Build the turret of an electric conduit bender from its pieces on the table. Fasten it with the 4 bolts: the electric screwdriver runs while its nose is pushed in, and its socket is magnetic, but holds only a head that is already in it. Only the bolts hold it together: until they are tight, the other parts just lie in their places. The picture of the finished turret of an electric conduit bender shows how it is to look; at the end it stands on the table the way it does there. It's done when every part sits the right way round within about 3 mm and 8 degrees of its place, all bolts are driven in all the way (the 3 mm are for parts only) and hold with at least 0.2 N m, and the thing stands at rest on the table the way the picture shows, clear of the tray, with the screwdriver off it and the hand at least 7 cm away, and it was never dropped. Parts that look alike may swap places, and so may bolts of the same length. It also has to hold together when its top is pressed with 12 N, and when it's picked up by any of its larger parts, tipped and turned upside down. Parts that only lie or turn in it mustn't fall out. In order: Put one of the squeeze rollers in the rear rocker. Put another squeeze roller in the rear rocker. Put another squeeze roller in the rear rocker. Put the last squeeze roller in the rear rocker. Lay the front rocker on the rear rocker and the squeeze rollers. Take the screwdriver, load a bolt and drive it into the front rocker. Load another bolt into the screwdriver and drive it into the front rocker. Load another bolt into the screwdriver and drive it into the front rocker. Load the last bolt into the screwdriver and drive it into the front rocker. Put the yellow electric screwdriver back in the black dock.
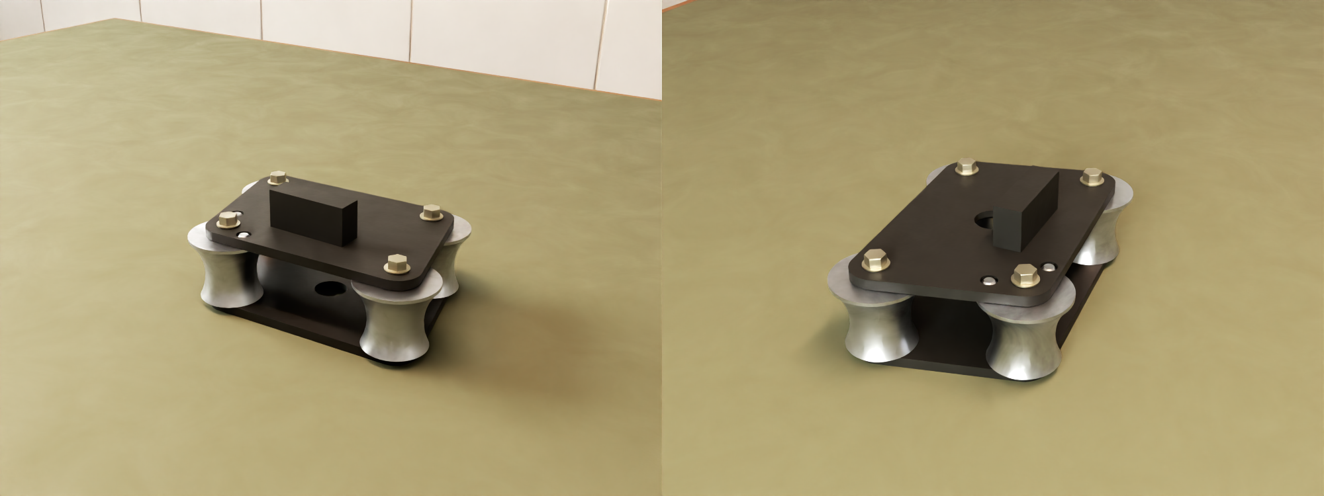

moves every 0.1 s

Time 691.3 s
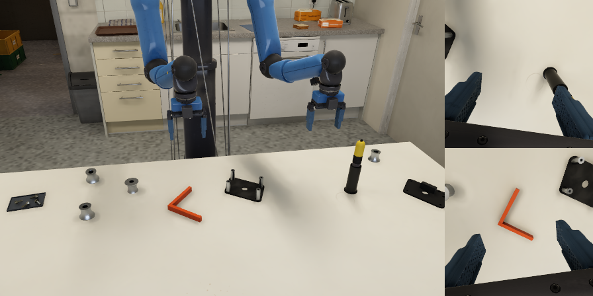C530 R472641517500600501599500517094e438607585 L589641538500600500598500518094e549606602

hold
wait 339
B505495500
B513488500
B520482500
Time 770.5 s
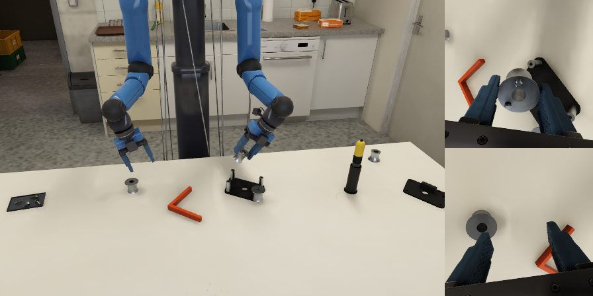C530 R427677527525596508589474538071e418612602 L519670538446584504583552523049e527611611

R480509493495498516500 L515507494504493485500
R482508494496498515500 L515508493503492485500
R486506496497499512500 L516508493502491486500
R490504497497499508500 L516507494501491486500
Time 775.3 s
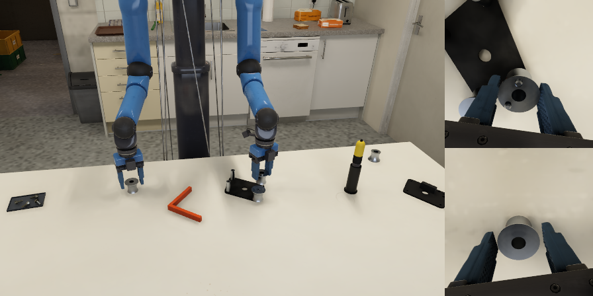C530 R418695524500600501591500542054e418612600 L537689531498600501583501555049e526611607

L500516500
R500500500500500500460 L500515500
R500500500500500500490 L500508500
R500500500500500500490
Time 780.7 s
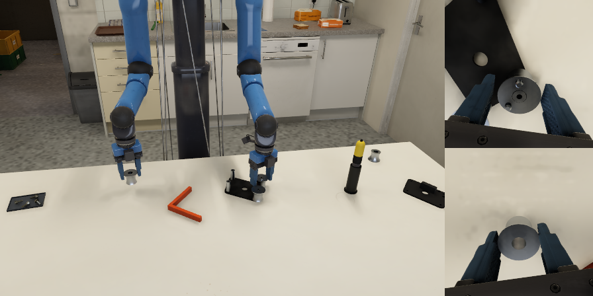C530 R418683524500600501591500542049e418612603 L537694531498600501583501555062e526611605

R501476500
R501487500
hold
R500499499 L500494500
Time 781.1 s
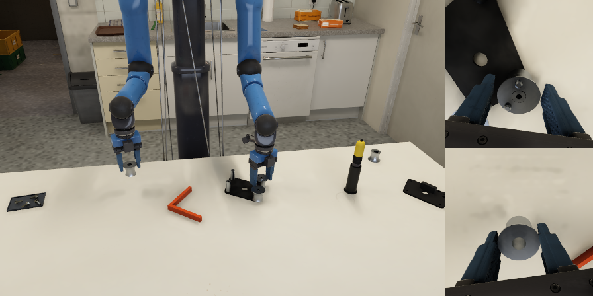C530 R418677524500600501591500542049e418611604 L537694531498600501583501555062e526611605

L500485500
L500474501
L501465503
L505460507
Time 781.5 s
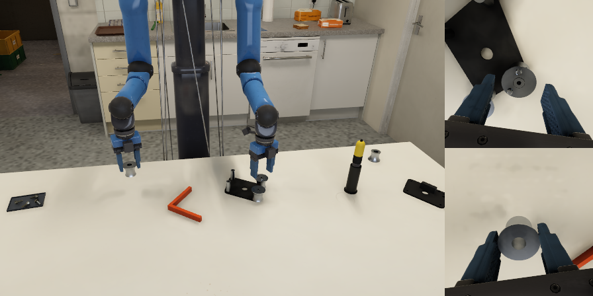C530 R418677524500600501591500542049e418612603 L537683531498600501583501555062e526611608

L509458511
L512461514
L513466515
L511475513
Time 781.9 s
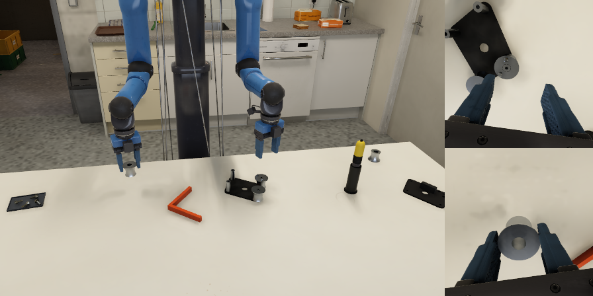C530 R418677524500600501591500542049e418612603 L542666537498600500583501555062e525611614

L508483509
L505491505
hold
hold
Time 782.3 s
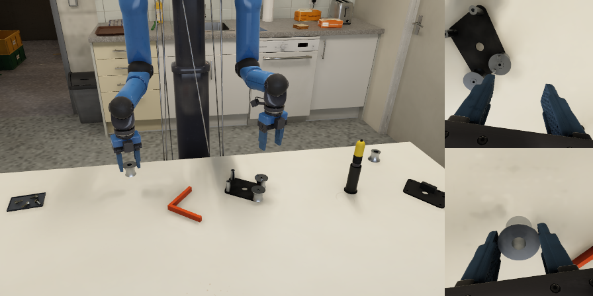C530 R418677524500600501591500542049e418612603 L544661539498600501583501555062e525611615

hold
hold
B501501500
B501505500
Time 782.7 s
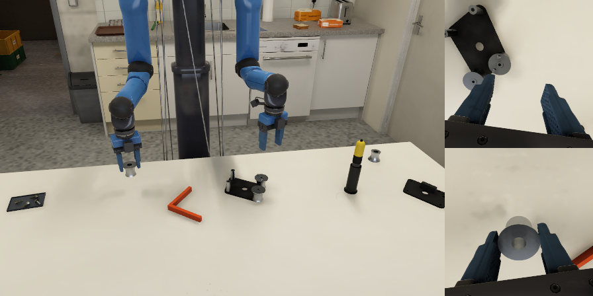C530 R418677524500600501591500542049e418612603 L544661539498600501583501555062e525611615

B501512500
B501519500
B502525500
R503498501 B503531500
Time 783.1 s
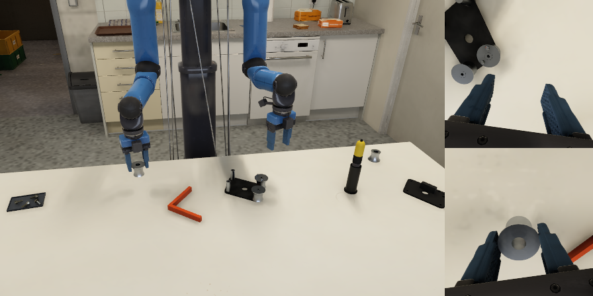C530 R427677524500600501591500542049e426612604 L553661540498600501583501555062e533611616

L502500501 B503537500
B503541500
B503545500
B504550501
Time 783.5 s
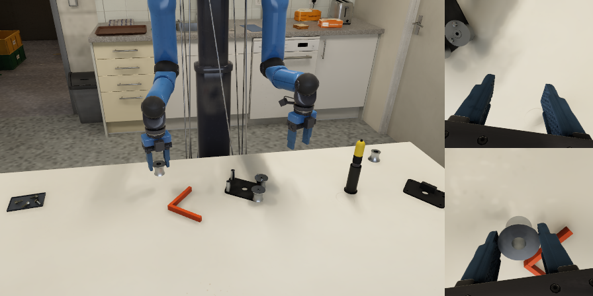C530 R446677526500600501591500542049e444612606 L573661542498600501583501555062e551611617

B504554501
B505556500
B505559500
B505561500
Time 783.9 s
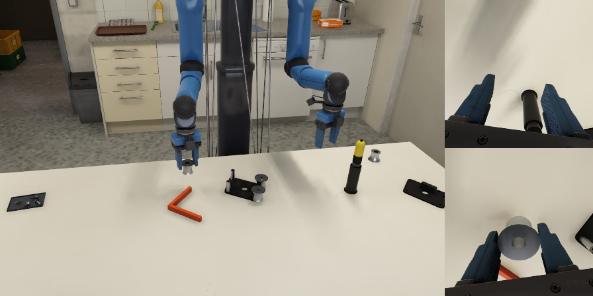C530 R473677529500600501591500542049e469611608 L599661544498600501583501556062e576611620

B505562500
B505562501
B504562501
B504561500
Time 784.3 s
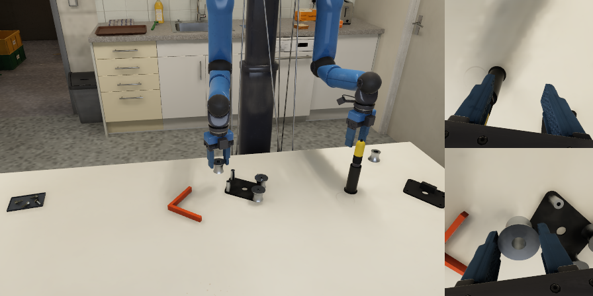C530 R501677531500600501591500542049e497611611 L627661547498600501583501556062e604611623

B505560500
B505557500
B504554500
B504551501
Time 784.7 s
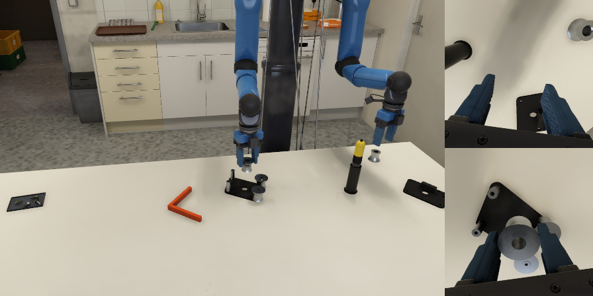C530 R526677534499600501591500542049e523611613 L652661550498600501583501556062e630611625

B504547501
B504543500
B503538500
B502533500
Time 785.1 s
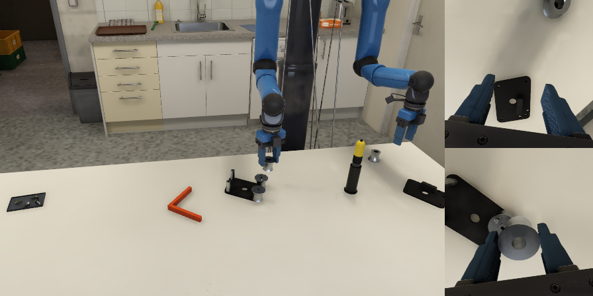C530 R545677535499600501590500543049e543611615 L671661551498600501583501556062e650611627

B502527500
B502521500
B501514500
B500508500
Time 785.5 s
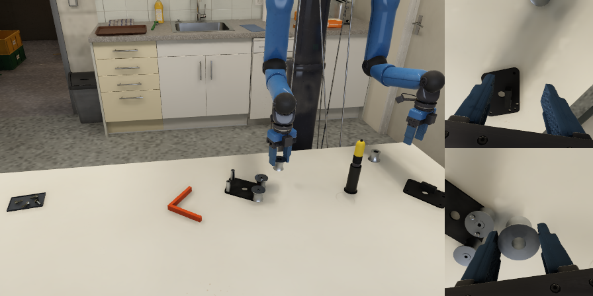C530 R553677536499600501591500543049e552611616 L679661552498600501583501556062e659611628

hold
hold
hold
hold
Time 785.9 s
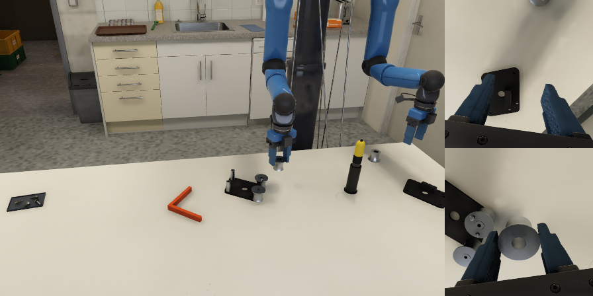C530 R553677536500600501591500543049e553611616 L679661552498600501583501556062e660611628

hold
hold
hold
hold
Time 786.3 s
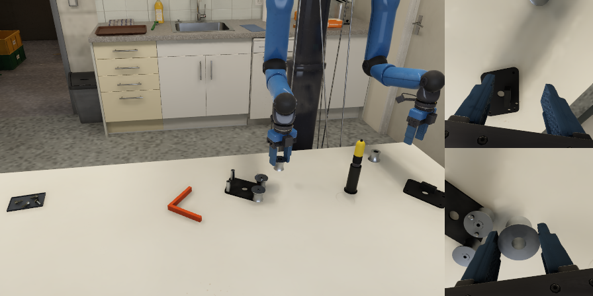C530 R553677536500600501591500543049e553612616 L679661552498600501583501556062e660611628

hold
hold
hold
hold
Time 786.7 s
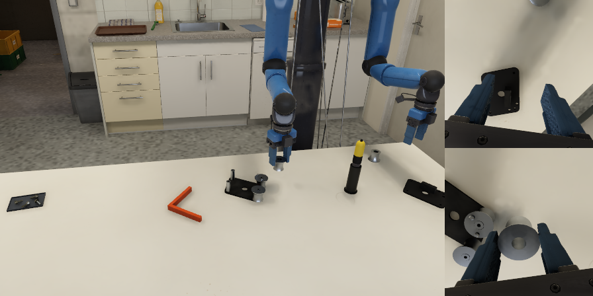C530 R553677536500600501591500543049e553611616 L679661552498600501583501556062e660611628

hold
hold
hold
hold
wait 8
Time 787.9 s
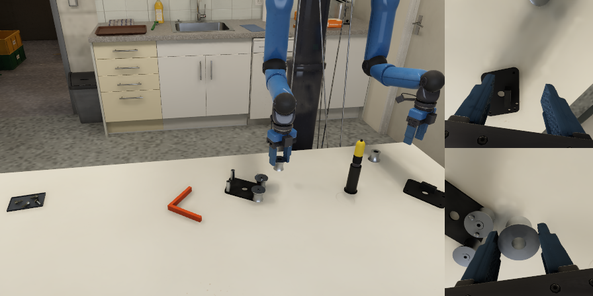C530 R553677536500600501591500543049e553611616 L679661552498600501583501556062e660611628

R496499499 L499501503
R488499497500501500500 L496505508500499500500
R478499495500502500500 L493509515
R468500493500503500500 L489513523500498500500
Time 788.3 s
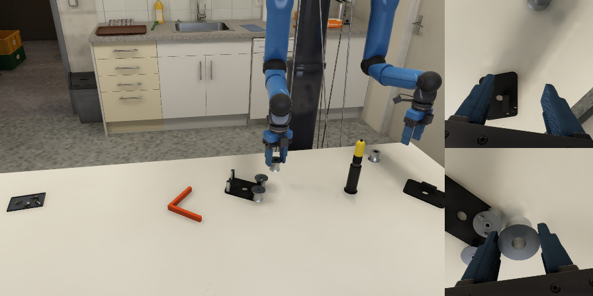C530 R548677535500600501591500541049e553612614 L677664556498600501582501557062e659612632

R460500491500503500500 L486516528500497499500
R456500489500503500500 L484518532499497499500
R454500489500504501500 L483519533499497500500
R453500488499504501500 L483519533500497500500
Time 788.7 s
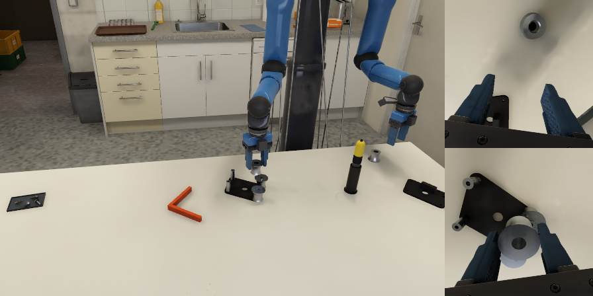C530 R529678530501600501593499536049e551611606 L670672569499600500580501560062e656610647

R454500488499503500500 L484519532500497499500
R458500489500503500500 L486518529500497500500
R465499491500503501500 L489514524500498500500
R475499493500502501500 L492510517500498500500
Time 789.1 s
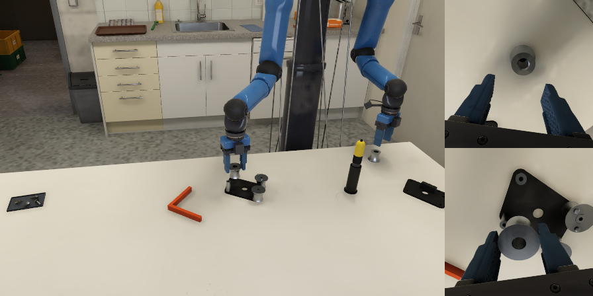C530 R510678525501600500595499532049e545610596 L664679582500600500577500564062e656607660

R486499496 L495507511
R495499499
hold
hold
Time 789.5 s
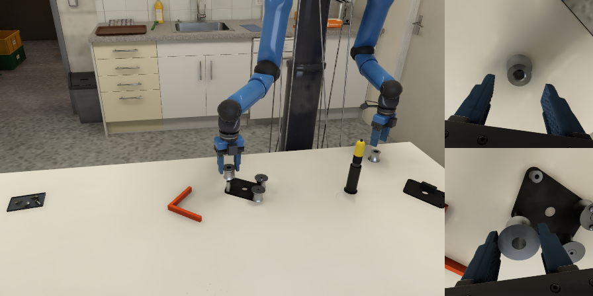C530 R507679524500600500595500531049e543609594 L662681585500600500576500564062e657606662

R500498500
hold
hold
hold
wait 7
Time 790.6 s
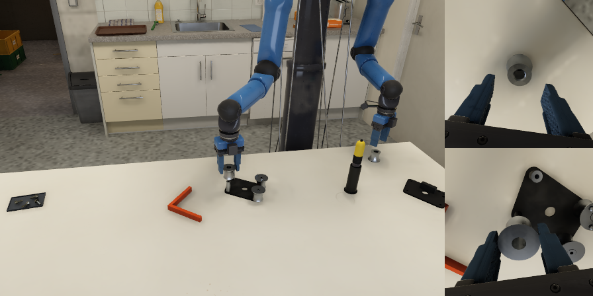C530 R507679524500600500595500531049e543609594 L662681585500600500576500564062e657606662

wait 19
R500500500 L500501501500500500488
R500503500 L500507501
R500506500 L500514501
R500507500 L500517500
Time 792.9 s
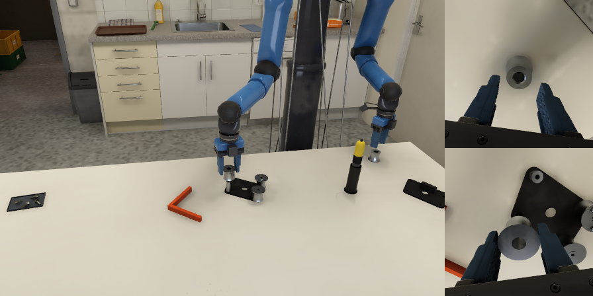C530 R507680524500600500595499531049e543609594 L662684585500600500576500564050e657606661

R500507500 L499519501
R500506500 L499517501
R500507500 L500514500499500500500
R500508500 L501512500
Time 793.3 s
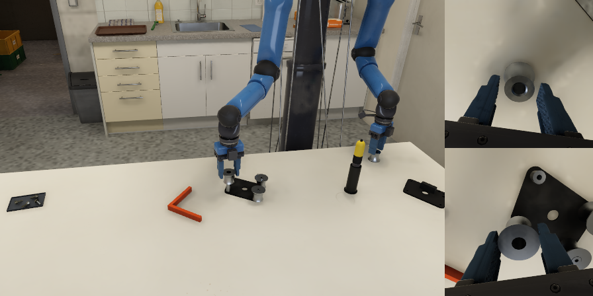C530 R507684524500600500595500531049e543609593 L662692585500600500576500564050e657607660

R501509501 L501511501500500500460
R501512501 L500506501500500500460
R500515500 L500501500500500500460
R500516500
